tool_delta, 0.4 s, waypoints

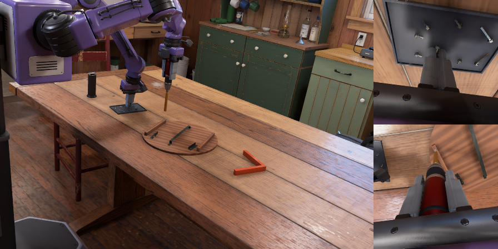R -25 414 1500, 0 100 0, 75 0 -66, 31. L -202 621 1664, -11 98 18, -85 0 -52, 2. Base. Camera 639, 5 38 92, 99 -12 0

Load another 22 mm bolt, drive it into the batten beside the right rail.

R500500499500500500469 L500501500500500500503 B500500500
